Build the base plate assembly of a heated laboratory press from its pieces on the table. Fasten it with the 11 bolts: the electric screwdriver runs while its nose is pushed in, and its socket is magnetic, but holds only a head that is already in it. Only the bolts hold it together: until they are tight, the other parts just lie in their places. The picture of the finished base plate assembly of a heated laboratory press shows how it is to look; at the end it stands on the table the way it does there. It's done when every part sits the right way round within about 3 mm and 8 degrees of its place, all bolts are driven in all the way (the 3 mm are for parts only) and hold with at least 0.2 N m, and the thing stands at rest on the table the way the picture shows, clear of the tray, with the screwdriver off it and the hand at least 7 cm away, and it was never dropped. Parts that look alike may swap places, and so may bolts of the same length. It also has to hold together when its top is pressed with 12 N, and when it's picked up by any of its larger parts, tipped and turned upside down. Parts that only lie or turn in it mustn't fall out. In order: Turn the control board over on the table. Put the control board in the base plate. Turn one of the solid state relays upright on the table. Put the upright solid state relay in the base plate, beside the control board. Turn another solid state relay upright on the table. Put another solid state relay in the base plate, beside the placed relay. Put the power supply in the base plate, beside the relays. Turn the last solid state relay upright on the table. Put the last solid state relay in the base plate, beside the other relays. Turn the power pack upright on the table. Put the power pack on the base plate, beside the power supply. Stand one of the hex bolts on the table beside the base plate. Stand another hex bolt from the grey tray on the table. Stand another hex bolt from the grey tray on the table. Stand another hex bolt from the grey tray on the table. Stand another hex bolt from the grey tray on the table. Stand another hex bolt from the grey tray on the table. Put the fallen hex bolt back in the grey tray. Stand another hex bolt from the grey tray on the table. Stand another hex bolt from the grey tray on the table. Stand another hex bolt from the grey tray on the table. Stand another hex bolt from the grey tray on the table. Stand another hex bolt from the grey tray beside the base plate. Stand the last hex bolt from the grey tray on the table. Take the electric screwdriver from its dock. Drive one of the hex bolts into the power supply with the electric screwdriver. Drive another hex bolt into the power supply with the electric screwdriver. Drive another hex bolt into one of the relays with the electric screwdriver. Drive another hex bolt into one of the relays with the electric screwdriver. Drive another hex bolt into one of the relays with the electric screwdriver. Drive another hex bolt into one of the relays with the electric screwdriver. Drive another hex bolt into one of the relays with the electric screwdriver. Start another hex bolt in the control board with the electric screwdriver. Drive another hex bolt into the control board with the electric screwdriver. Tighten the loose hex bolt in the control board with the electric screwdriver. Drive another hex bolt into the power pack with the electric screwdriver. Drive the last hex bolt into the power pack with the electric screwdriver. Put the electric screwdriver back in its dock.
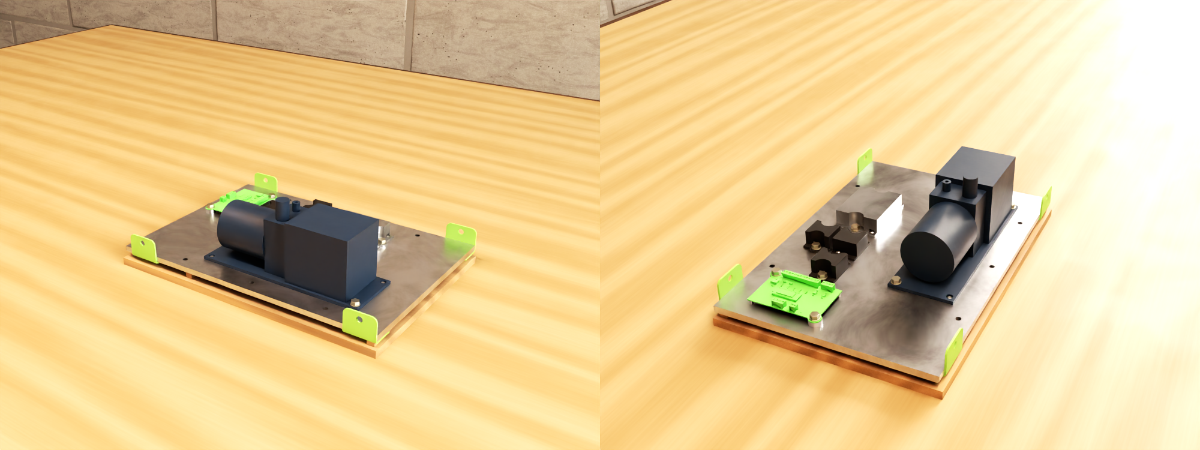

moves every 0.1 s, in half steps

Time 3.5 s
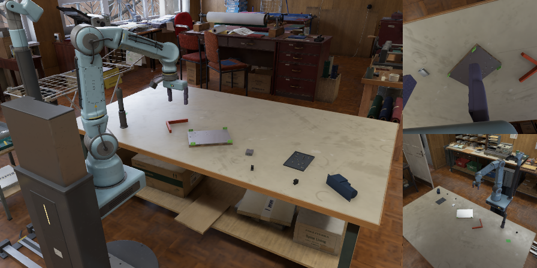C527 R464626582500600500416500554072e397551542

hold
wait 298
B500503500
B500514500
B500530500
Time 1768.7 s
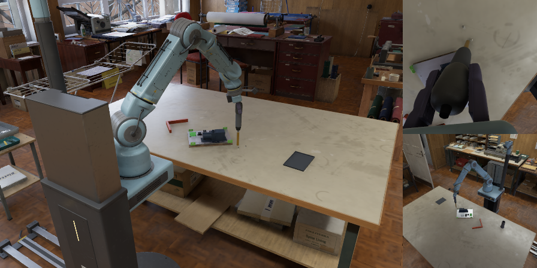C527 R543649599525597499499500400034e485550553

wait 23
R499498496
R500498494
R503500490
R504502488
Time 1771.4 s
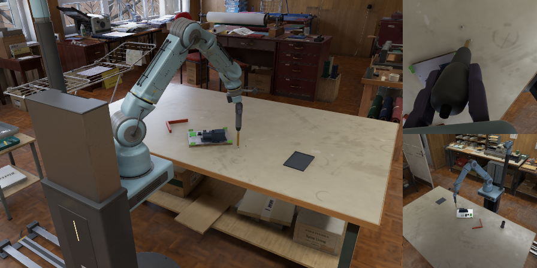C527 R543649598525597499499500400034e485550552

R502502489
R502500493
R499500498
R499500498
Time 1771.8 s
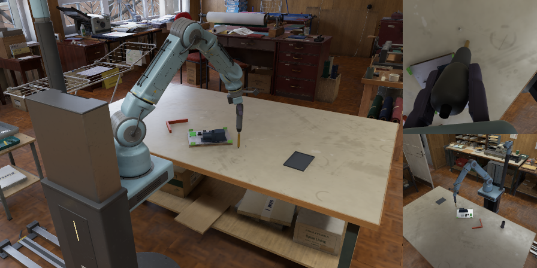C527 R544650596525597499499500400034e485550552

hold
hold
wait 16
R498498501
hold
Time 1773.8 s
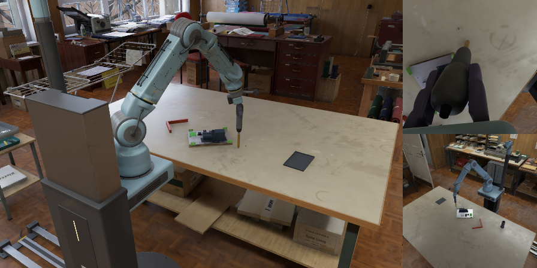C527 R543650596525597499499500400034e485550552

hold
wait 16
R500502500
R500504500e497510499
hold
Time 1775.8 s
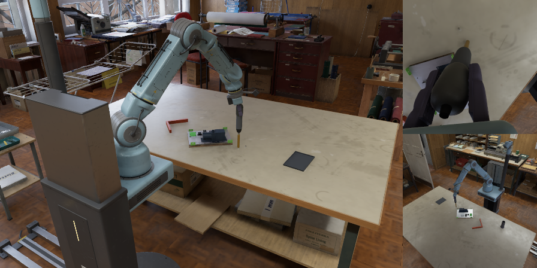C527 R543651596525597499499500400034e485551552

R500498500
hold
hold
hold
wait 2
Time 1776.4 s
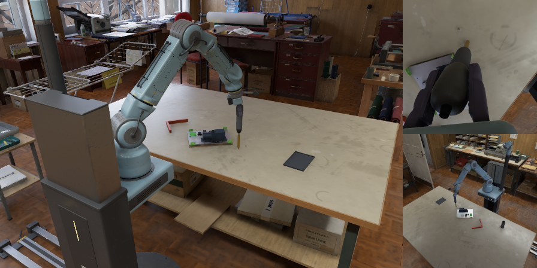C527 R544651596525597499499500400034e485551551

hold
hold
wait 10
R500500500
hold
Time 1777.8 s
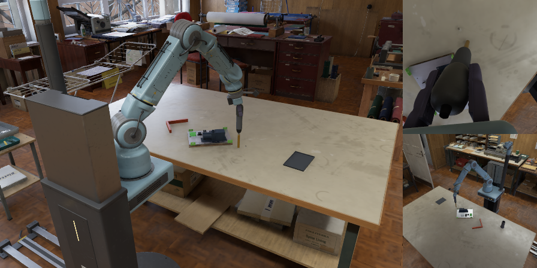C527 R544651596525597499499500400034e485551551

R498500501
hold
hold
hold
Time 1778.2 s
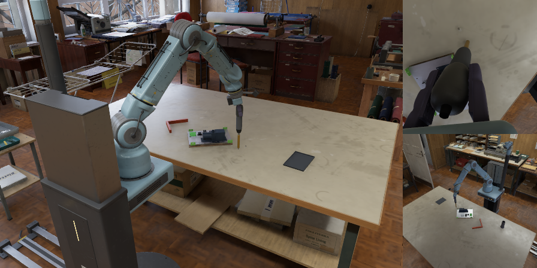C527 R543651596525597499499499400034e485551552

hold
hold
hold
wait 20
R500498500
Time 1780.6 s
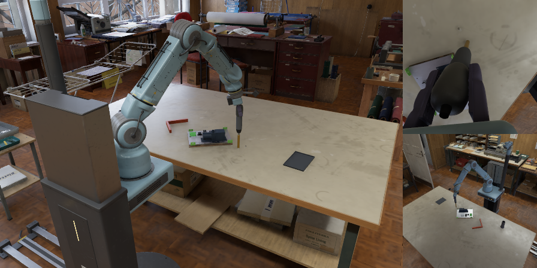C527 R543651596525597499499500400034e485551552

R500494500
R497488497
R484482491500504500500
R468480482500510500500
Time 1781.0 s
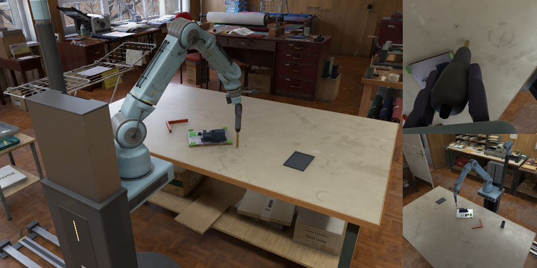C527 R541649595525597499497499400034e483550551

R447484470500518500500
R430490459500524500500
R419494457500526500500
R417494458500530500500
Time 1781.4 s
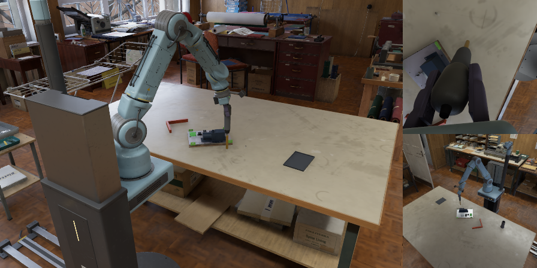C527 R525647586525597494479500402034e472542548

R418494461500530500500
R415494465500532500500
R418494474500534500500
R422496485500536500500
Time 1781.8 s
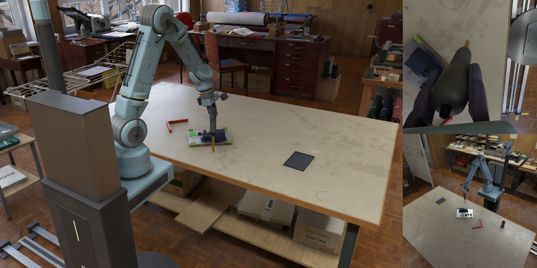C527 R507646580523597488455500411034e460536546

R432496499500536500500
R439494513500536500500
R449494529500534500500
R458494543501534502500
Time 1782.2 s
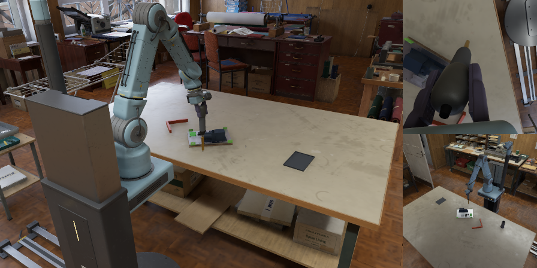C527 R495645584519597483432500426034e453535548

R465494557501536502500
R474494569500534500500
R482494581500534500500
R489492587500534500500
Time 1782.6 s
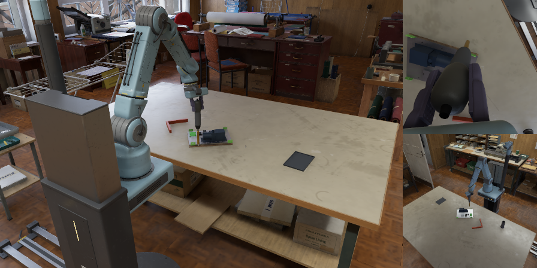C527 R490644599513597478415499447034e454538557

R494494589500532500500
R496496589500530500500
R502500582500526500500
R508502569502520499500
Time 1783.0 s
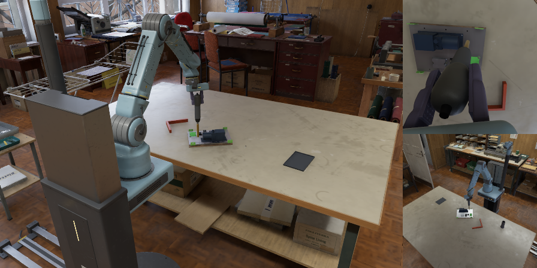C527 R489644618507597475406499467034e457546570

R512506545502512499500
R513508523499508498500
R512506509
R507504502
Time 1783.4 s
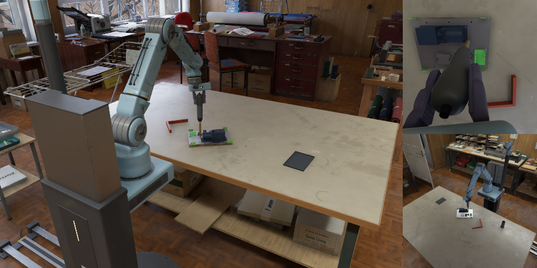C527 R492646623507597475404499471034e459550575

R504500499
hold
hold
hold
hold
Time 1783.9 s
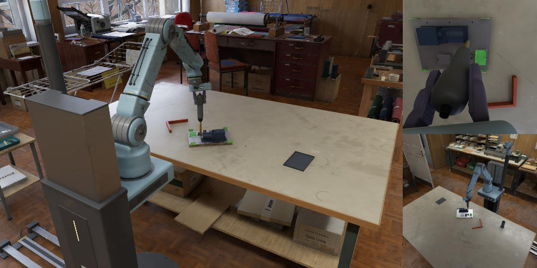C527 R492646623507597475404499471034e459550575

hold
hold
hold
hold
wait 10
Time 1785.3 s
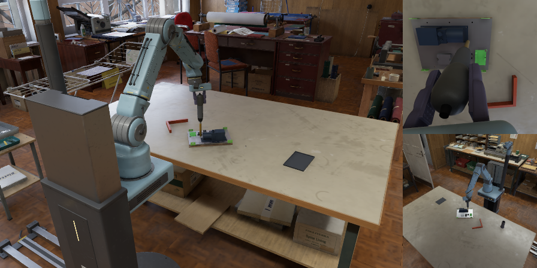C527 R492646623507597475404499471034e459550575

hold
hold
hold
hold
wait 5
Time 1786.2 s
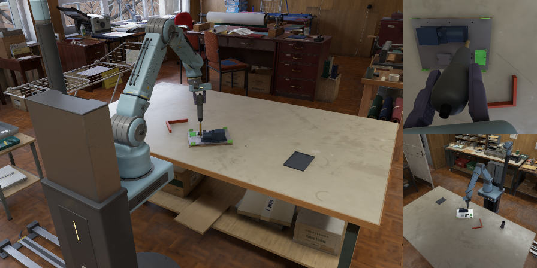C527 R492646623507597475404499471034e459550575

hold
hold
hold
hold
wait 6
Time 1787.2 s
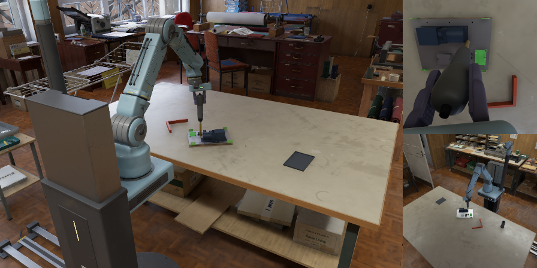C527 R492646623507597475404499471034e459550575

hold
hold
hold
hold
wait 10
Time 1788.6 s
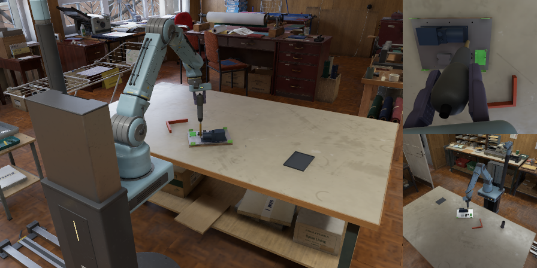C527 R492646623507597475404499471034e459550575

hold
hold
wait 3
R503500501
R504500501
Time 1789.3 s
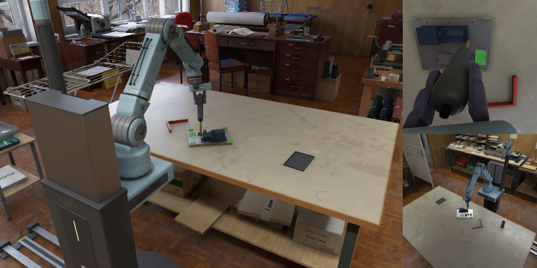C527 R492646623507597475404499471034e459550575

R504500501
hold
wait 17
R502498499
hold
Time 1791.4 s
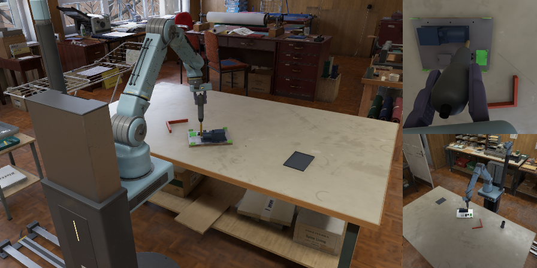C527 R493646623507597475404499471034e460551575

hold
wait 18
R500504500
R500510500e499514498
R500510500
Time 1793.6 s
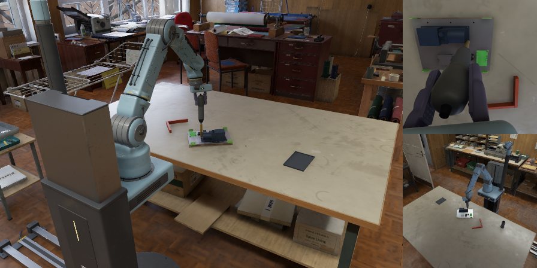C527 R493648623507597475404499471034e460552575

hold
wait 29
R500500500
R500504500
R500506500
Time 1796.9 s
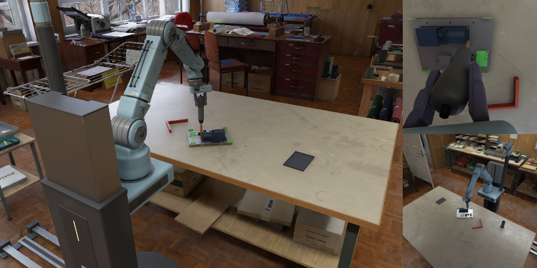C527 R493648623507597475404499471034e460553575

R500506500
R500506500
R500506500
R500508500
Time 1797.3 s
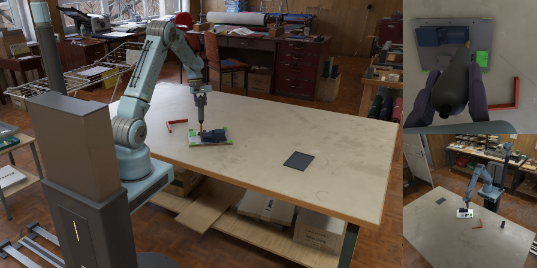C527 R493649623507597475404499471034e460553575

hold
hold
hold
hold
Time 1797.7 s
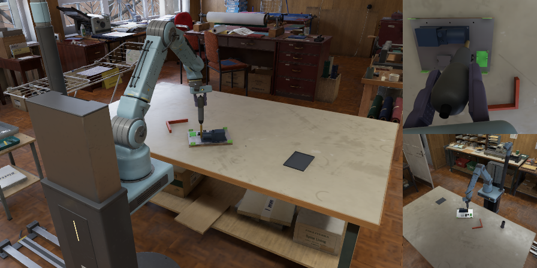C527 R493649623507597475404500471034e460553576

R500508500
hold
hold
hold
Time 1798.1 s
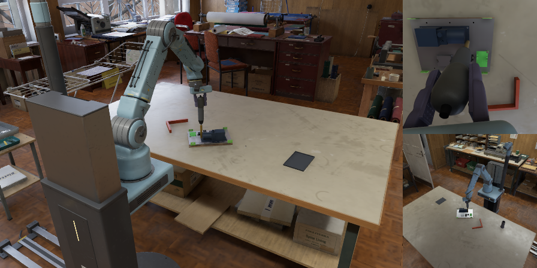C527 R493649623507597475404500471034e460553576

R502508499
hold
hold
R500508500
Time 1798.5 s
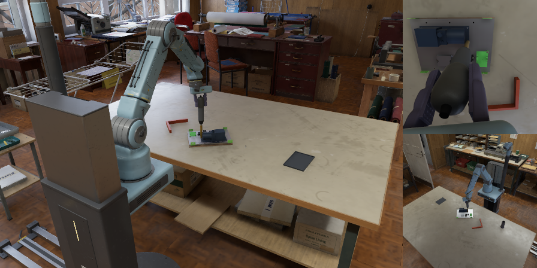C527 R493649623507597475404499471034e460553576

hold
hold
hold
R500508500
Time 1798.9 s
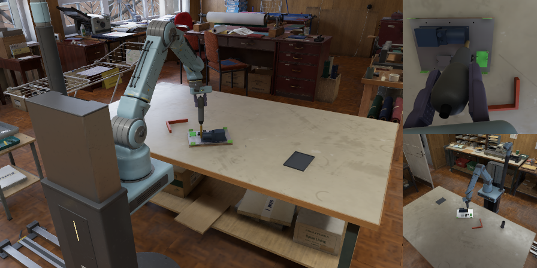C527 R493649623507597475404499471034e460553576

hold
hold
R502508499
hold
